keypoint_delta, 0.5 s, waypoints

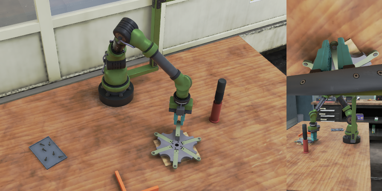R 185 1233 1179, 0 100 0, 99 0 -13, 17. Camera 1290, 2 68 74, 100 -3 0

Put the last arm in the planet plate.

R500512501518500498484500502
